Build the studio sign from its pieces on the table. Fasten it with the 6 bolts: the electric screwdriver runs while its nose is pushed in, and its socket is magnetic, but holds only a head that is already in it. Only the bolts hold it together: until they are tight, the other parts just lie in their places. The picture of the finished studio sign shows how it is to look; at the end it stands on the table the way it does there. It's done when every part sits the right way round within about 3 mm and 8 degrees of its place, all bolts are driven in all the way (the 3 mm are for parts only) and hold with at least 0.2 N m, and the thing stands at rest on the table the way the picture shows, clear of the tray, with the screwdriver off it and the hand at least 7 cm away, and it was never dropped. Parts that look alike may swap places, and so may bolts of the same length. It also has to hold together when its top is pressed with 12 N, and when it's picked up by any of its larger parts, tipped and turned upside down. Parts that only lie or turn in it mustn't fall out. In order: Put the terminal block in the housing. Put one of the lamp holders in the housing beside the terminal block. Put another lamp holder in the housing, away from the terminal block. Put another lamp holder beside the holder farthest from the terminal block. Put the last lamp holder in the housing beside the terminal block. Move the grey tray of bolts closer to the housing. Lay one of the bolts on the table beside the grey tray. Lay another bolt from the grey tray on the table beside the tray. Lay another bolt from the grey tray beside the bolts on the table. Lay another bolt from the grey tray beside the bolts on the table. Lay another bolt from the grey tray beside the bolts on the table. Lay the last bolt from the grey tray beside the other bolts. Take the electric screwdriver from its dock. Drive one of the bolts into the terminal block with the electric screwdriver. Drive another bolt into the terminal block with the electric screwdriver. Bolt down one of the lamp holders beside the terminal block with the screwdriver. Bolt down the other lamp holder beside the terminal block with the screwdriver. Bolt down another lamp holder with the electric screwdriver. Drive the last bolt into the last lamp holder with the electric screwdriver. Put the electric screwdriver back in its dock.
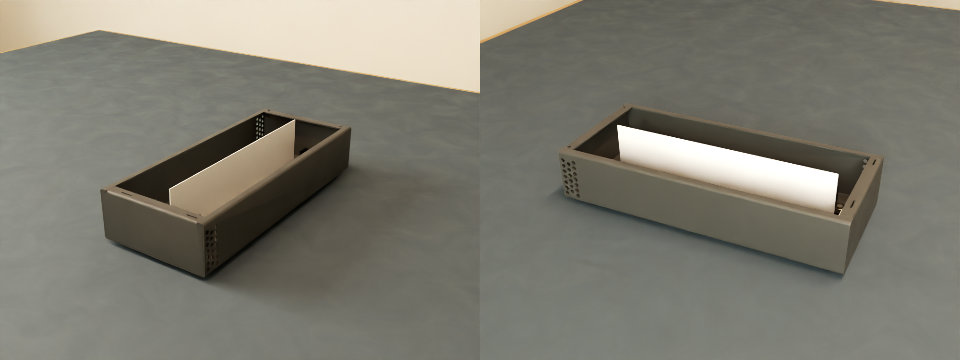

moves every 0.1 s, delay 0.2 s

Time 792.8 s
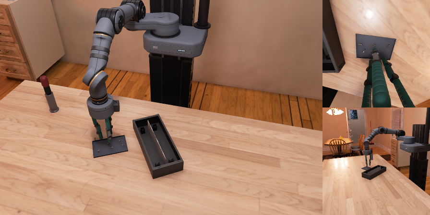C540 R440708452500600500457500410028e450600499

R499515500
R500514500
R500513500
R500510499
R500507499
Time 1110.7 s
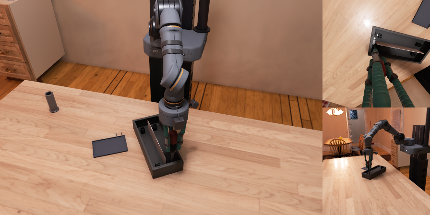C540 R510687420500600498404501527031e505582471

R500506500
hold
hold
hold
hold
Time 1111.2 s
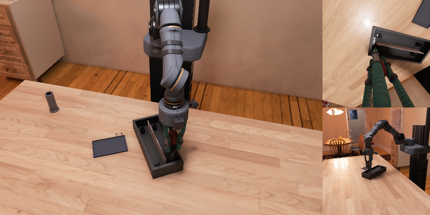C540 R510687420500600498404501527031e505582471

hold
hold
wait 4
R500506499
hold
hold
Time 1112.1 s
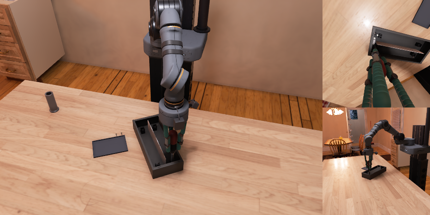C540 R510687420500600498404501527031e505582471

R500506500
hold
hold
hold
hold
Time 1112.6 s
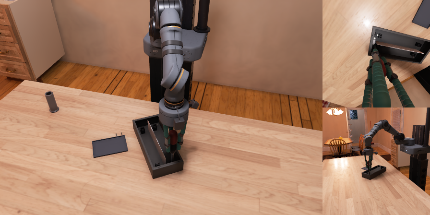C540 R510687420500600498404501527031e505582471

R500505500
R500504499
R499500499
R499496499
R499490500
R499484500
R499479500
R500480499
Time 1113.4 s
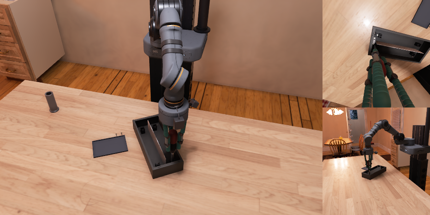C540 R510686420500600499404501527031e505581471

R501485499
R501490499
R500494500
hold
hold
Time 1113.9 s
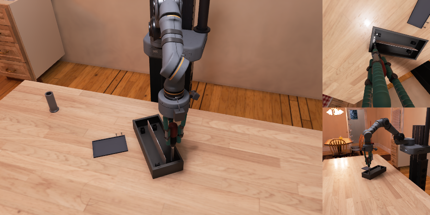C540 R510677420500600498404501527031e505577474

hold
hold
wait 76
R500498501
R500495501
R500490502
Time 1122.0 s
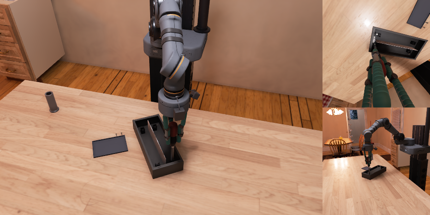C540 R509676420500600499404501527031e505577474

R499483502
R497477504500500499500
R491476509498502496500
R483479515497504493500
R473486521496505488500
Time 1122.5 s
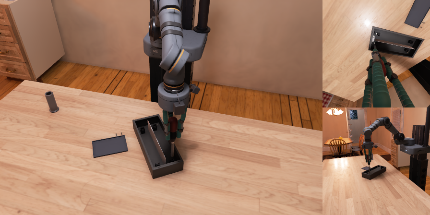C540 R509670421501600498404501527031e504574477

R466493525496507485500
R461500528495509482500
R460505529496510481500
R459508530497511480500
R458510530498512480500
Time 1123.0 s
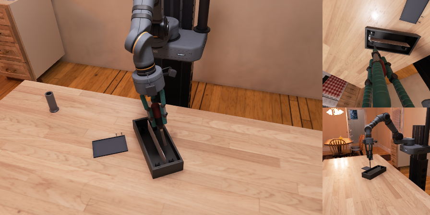C540 R495664432522597488410525536031e486563491

R458513531498514480500
R459514532499515481500
R460515534500516481500
R461515535501517482500
R463517537501519483500
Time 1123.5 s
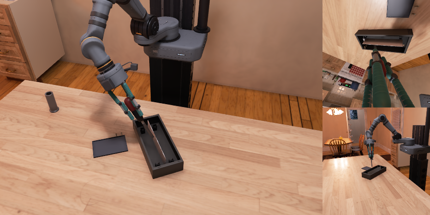C540 R471671450552581474439557555032e450567502

R466519539501520484500
R470520540500521486500
R472520540499522487500
R475520542499524487500
R478520544498524488500
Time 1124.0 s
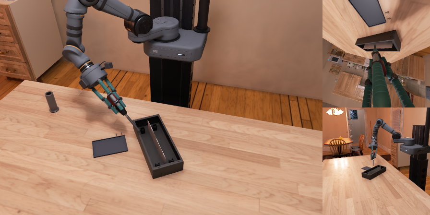C540 R452682470561563452482570569031e420581518

R480521543496524489500
R482524542494524490500
R484527542492523491500
R487528539492522492500
R490527530492518494500
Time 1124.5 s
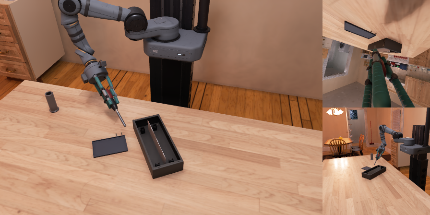C540 R441694493544545422529575560031e397606554

R493526520494513495500
R497523510496508497500
R499518503498505498500
R501511499
R501506498
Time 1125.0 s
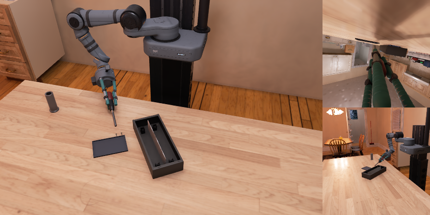C540 R437706504525530408549578539031e396630577

R501502498
hold
hold
hold
R500500500
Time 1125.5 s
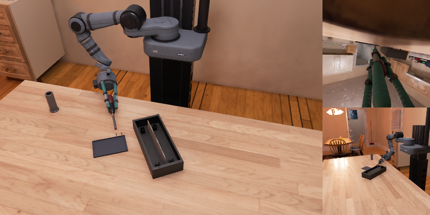C540 R437710504524530408550577538031e397633577

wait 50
R500500499
R501501497
R501502494
R501502492
R502502491
R502502493
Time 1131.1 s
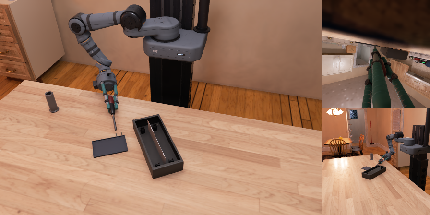C540 R438711502524530408550577538031e397634576

R501502494
R501501494
R501501494
R501500494
R501500495
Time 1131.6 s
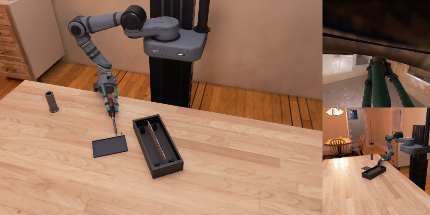C540 R438711498524529407550578538031e397636571

R501500495
R501501496
hold
R501500498
R501500498
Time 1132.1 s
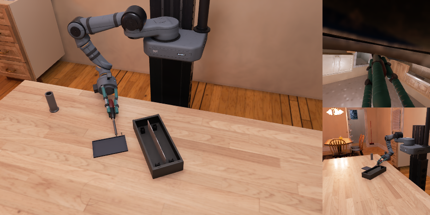C540 R439711496524529407551578538031e397636568

hold
R500501499
hold
R500500501
R499499504
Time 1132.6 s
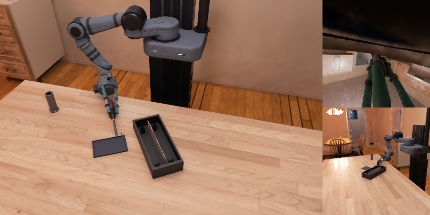C540 R439711495524529407550578538031e397636567

R498498510
R497497513
R498496512
R499497508
R499498504
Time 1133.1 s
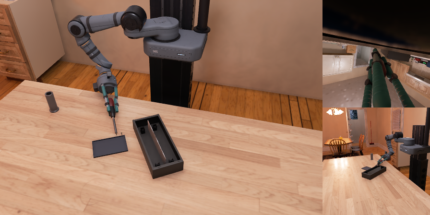C540 R438711499524530408550577538031e397635571

hold
hold
hold
hold
hold
hold
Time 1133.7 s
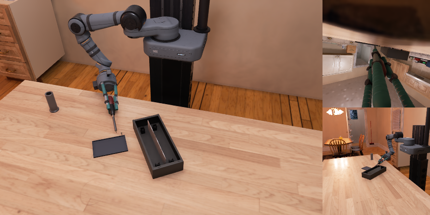C540 R438710501524530408550577538031e397634574

hold
hold
hold
hold
hold
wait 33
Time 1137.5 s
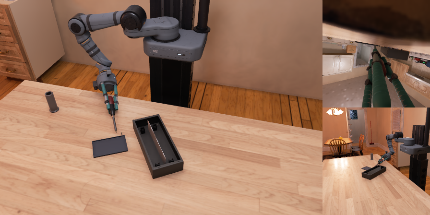C540 R438710501524530408550577538031e397634574

hold
hold
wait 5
R500497500
R500492499500499501500
R502483498502496505500
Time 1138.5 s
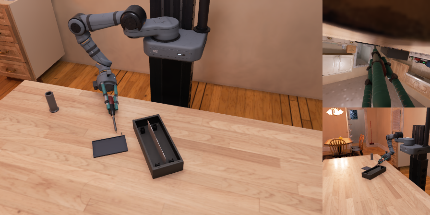C540 R438710501524530408550577538031e397634574

R505473497505492509500
R509463494507486514500
R514456491508481519500
R518456488509477521500
R520460486508475522500
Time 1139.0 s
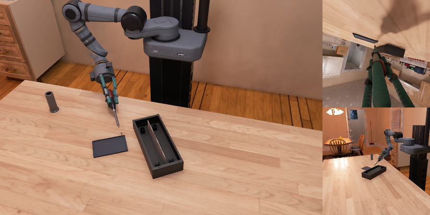C540 R441697499532543416530580552031e397614567

R522463484507472523500e568420444
R526464483506470525500
R531467483506468527500
R536471483507466528500e607452459
R539475482508466527500
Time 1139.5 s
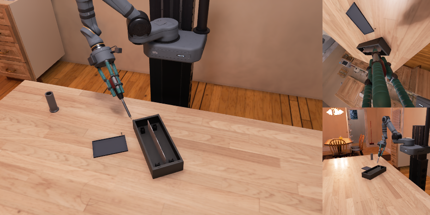C540 R454674491540575448457566562031e440562533

R540479482509467527500e607477478
R542483483509467526500e602489486
R544487485511469524500
R542495486512473521500
R535505487510478517500
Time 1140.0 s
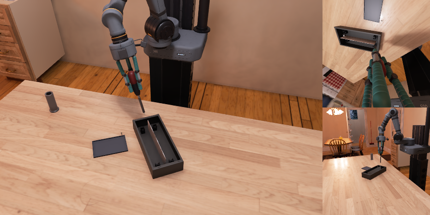C540 R477664482518597483406522525032e493550522

R528516489507484512500
R519525493505490507500
R510527497503495503500
R503524500
R500518502
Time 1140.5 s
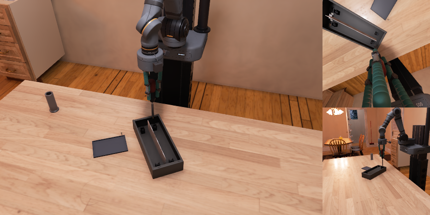C540 R490673477500600499400500500032e505553511

R500511502
R500505500
hold
hold
hold
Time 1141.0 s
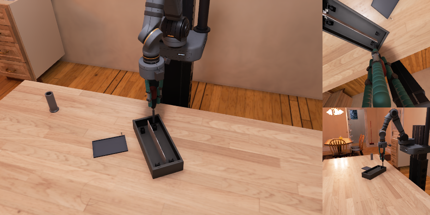C540 R490679477501600499400501500032e503555506

hold
hold
hold
hold
hold
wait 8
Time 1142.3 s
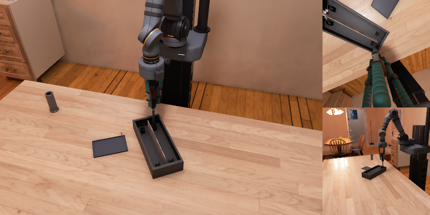C540 R490679477501600499400501500032e503555506

hold
hold
hold
hold
hold
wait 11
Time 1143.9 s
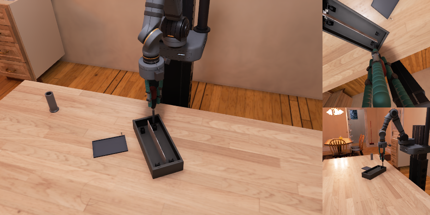C540 R490679477501600499400501500032e503555506

hold
hold
hold
hold
hold
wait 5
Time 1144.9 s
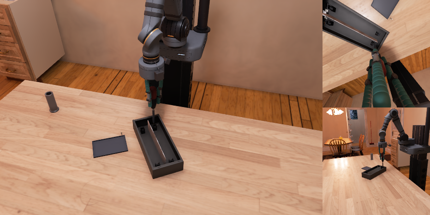C540 R490679477501600499400501500032e503555506

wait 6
R500500500
R500501500e503502499
R500502500
R501504499
R501505497
R500505497
